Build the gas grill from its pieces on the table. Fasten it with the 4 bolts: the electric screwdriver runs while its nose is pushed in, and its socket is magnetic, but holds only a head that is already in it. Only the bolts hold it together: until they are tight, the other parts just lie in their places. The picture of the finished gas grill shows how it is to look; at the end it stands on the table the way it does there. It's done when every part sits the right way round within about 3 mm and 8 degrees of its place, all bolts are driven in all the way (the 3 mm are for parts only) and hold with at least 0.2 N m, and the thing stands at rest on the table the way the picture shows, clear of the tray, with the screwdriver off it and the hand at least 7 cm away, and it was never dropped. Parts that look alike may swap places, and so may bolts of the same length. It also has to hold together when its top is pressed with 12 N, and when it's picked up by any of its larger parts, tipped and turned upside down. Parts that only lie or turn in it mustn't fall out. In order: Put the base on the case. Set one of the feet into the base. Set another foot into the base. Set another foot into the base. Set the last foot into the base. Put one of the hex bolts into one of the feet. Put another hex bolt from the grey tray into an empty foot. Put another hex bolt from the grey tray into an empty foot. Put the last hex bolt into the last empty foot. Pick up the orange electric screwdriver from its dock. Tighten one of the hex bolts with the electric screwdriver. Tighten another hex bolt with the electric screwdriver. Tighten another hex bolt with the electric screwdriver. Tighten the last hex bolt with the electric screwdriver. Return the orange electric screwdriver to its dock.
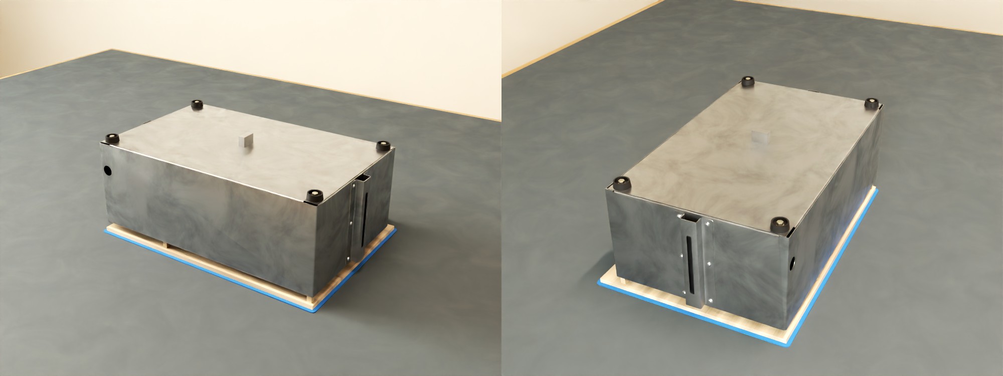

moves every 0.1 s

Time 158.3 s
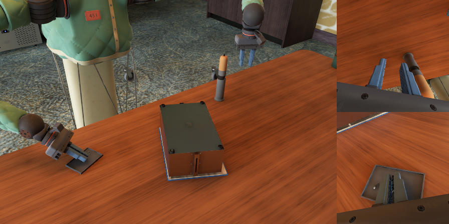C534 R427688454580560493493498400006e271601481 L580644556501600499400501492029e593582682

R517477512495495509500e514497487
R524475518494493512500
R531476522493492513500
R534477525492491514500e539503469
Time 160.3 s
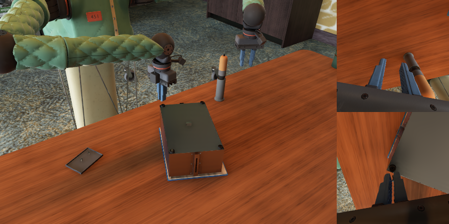C534 R496657504498600500572502431006e383582447 L581644556501600499400501492029e593582682

R500503502
R499500500
hold
hold
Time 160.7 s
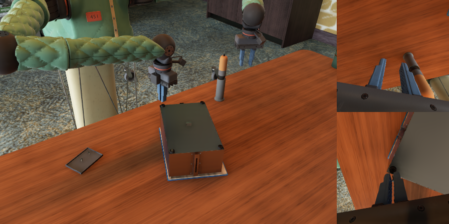C534 R496658504498600500572502431006e384582447 L580644556501600499400501492029e592582682

R499499501
hold
hold
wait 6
R499501500501500500500
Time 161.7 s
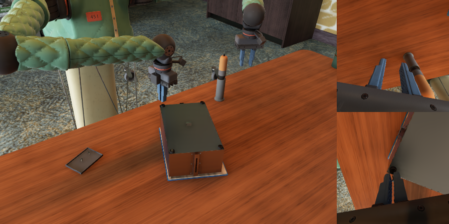C534 R496658504498600500572502431006e384582447 L580644556501600499400501492029e593582682

R500504501
R501506501
R501506502
R501504503
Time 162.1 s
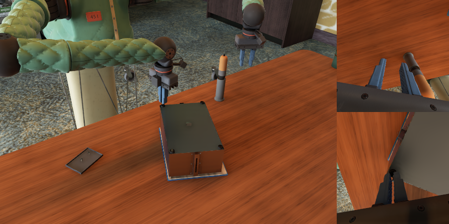C534 R497660505497600501572502431006e385584447 L580644556501600499400501492029e592582682

R500502502
R500502501
hold
R499501500
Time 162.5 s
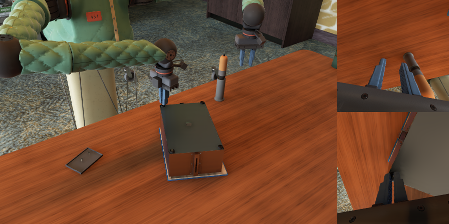C534 R497662505497600501572502431006e386585447 L580644556501600499400501492029e592582682

R499501500
R499501500
hold
R498501500
R497501499
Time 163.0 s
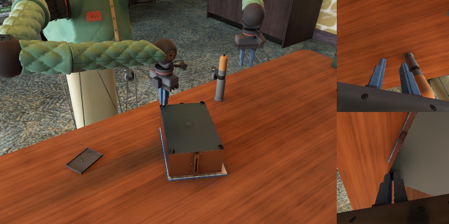C534 R497662505497600501572502431006e386585447 L580644556501600499400501492029e592582682

hold
R499500500
R500499500
hold
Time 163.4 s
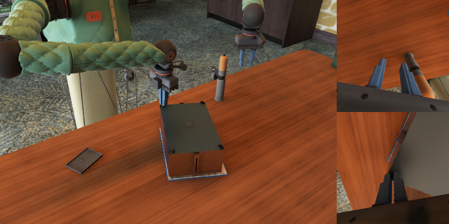C534 R497662505497600501572502431006e386585447 L580644556501600499400501492029e592582682

hold
hold
hold
R498499501499500501500
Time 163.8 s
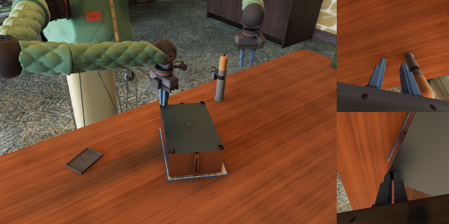C534 R497662504497600501572502431006e386585447 L580644556501600499400501492029e592582682

R498499501497500502500
R498499502495500504500
R498500501494500506500
R499500501493500508500
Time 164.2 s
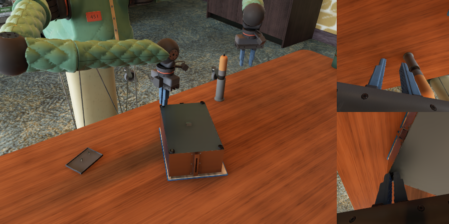C534 R497663505492599494572502431006e391583448 L580644556501600499400501492029e592582682

R500500501493500508500
R499500501494500507500
R498499500495500505500
R499499500496500503500
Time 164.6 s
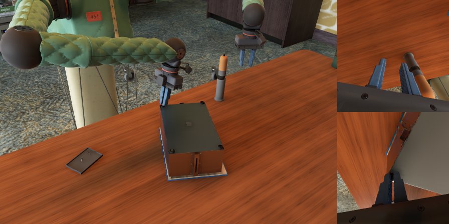C534 R497663505481597485572503431006e399580451 L581644556501600499400501492029e593582682

hold
R500499500
R499499501
hold
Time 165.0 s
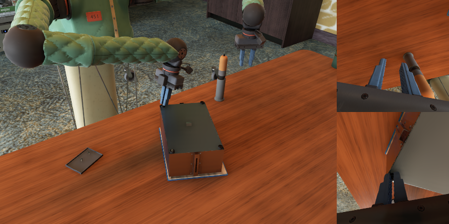C534 R497663505480597483572503431006e401579451 L580644556501600499400501492029e593582682

hold
R498500500
hold
hold
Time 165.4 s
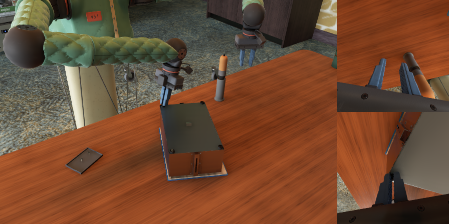C534 R497664505481597483572503431006e401579451 L580644556501600499400501492029e593582682

hold
hold
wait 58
R499499500500500500509
hold
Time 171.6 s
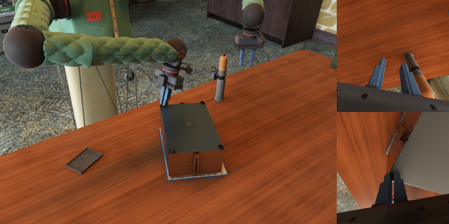C534 R497664505480597483572503431006e401579451 L580644556501600499400501492029e593582682

hold
hold
R498498500
R498496501
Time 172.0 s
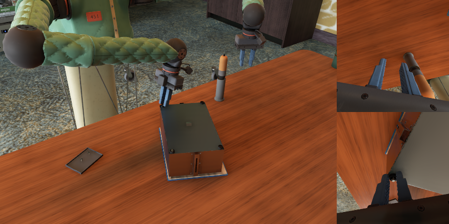C534 R497664505480597483572503431015e400579451 L580644556501600499400501492029e593582682

R496492500499502499500
R492488497497506498500e497492500
R484488492494511496500
R475493488491517494500
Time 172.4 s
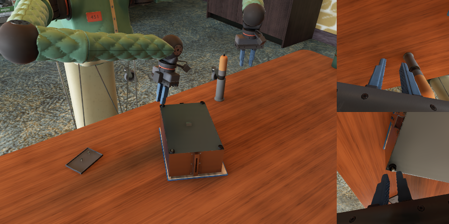C534 R493660502482596480563495423015e397576450 L581644556501600499400501492029e592582682

R468498483488523491519
R464503480487527489500
R463506479487527488500
R462508479487527487500
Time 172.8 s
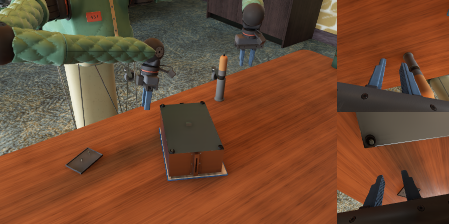C534 R478661493487594468528472408034e382575447 L580644556501600499400501492029e592582682

R463508480487527486500
R463508481487527485500e464511496
R463509481488526484500
R462509481489525482500
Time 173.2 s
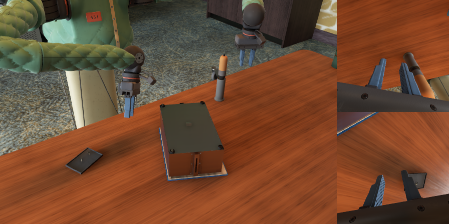C534 R462665484493589455483455413034e365580445 L580644556501600499400501492029e592583682

R462510480489525482500
R462511479489525481500e457520502
R464512479489524480500
R463512481490522479500
